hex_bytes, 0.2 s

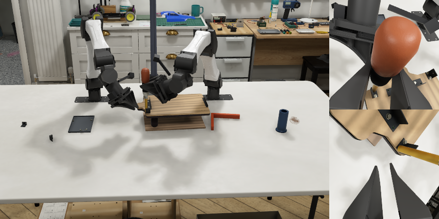R -123 728 1498, 56 80 -20, 74 -60 -30, 17. L -82 622 1488, -84 46 29, 32 -2 95, 29. Camera 835, 0 44 90, 100 0 0

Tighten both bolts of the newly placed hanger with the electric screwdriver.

800800800800800800C5F800800800800800800BE5
